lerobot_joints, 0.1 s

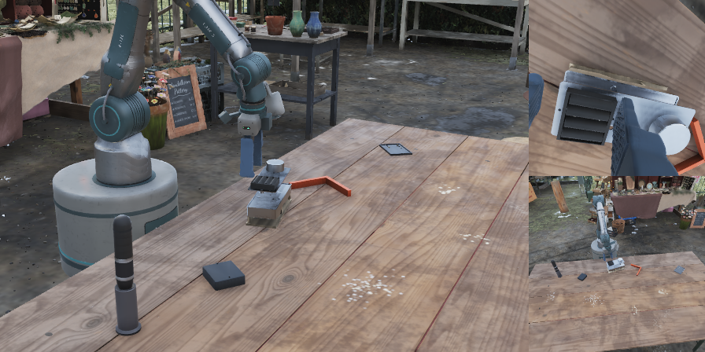R joints -6 8 128 13 46 -18, 404 83 153, -5 16 -99, -24 96 17, 66. Torso joints 77. Base. Camera 1200 -1309 703, -45 82 -34, 87 49 1
{"j1.pos": -6.2, "j2.pos": 7.9, "j3.pos": 128.1, "j4.pos": 13.4, "j5.pos": 46.2, "j6.pos": -17.5, "grip.pos": 73, "t1.pos": 77.4, "forward.pos": 0.0, "left.pos": 0.0, "turn_left.pos": 0.0}

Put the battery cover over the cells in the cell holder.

{"j1.pos": -2.5, "j2.pos": 7.8, "j3.pos": 127.2, "j4.pos": 12.7, "j5.pos": 46.4, "j6.pos": -15.5, "grip.pos": 79, "t1.pos": 77.4, "forward.pos": 0.0, "left.pos": -0.2, "turn_left.pos": 0.0}
